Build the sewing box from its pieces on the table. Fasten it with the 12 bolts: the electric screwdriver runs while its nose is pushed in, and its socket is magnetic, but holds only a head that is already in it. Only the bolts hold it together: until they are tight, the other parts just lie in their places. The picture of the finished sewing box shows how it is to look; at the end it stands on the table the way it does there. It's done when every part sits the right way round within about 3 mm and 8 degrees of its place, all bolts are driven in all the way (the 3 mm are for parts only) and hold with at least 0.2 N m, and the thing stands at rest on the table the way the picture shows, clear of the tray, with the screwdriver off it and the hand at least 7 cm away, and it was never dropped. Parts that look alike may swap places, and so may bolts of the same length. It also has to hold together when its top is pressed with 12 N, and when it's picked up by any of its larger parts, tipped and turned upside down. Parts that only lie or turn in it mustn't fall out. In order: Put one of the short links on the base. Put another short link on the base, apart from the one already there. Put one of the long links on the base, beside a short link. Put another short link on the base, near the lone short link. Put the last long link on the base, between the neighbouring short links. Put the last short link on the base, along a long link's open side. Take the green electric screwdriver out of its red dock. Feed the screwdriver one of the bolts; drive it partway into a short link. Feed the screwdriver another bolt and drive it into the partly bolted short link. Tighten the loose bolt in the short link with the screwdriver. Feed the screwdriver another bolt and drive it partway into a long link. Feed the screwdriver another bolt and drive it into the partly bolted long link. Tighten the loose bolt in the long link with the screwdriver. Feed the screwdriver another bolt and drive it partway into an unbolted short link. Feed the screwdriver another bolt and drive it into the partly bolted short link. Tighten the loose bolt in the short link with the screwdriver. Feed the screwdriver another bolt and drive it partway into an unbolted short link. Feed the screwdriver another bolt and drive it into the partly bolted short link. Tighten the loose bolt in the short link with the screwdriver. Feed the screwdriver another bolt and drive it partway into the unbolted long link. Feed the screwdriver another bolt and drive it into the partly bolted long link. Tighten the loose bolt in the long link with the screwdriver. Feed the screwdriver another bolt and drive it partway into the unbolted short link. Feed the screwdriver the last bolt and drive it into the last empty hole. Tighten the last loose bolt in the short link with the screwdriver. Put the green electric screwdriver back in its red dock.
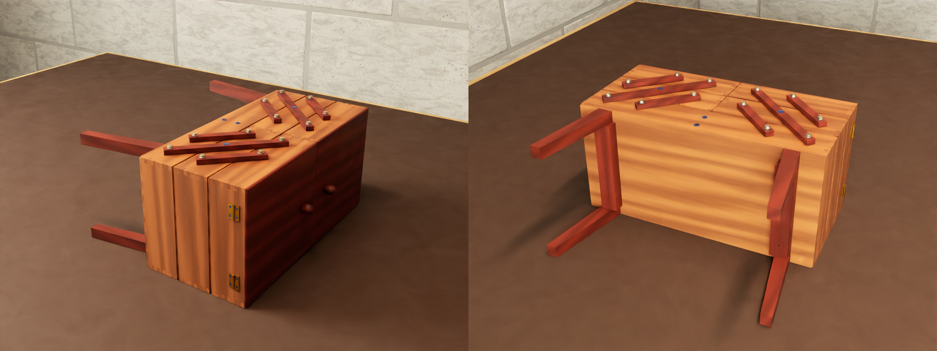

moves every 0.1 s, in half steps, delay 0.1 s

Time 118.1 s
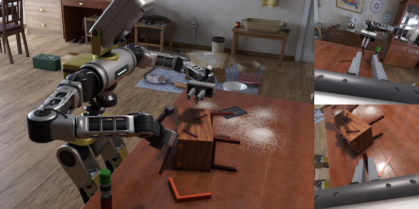C524 R520653533545556569584501445009e424620486 L540638585463501407407500537026e534641703

R534440592534488478500
R532444587533488480500e546504497
R531444581532488482500 Le503506502
R531442581534488483500e557512502
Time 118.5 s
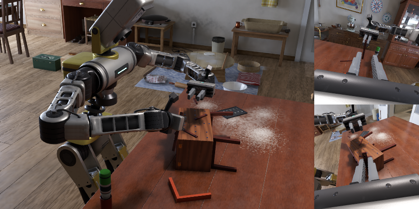C524 R527640552544531584588500453009e434621485 L540638585463501407407500537026e534641703

R533442582534488483500 Le502504501
R533444578531488483500e568516508
R530460571529490487500
R524470561520494491500
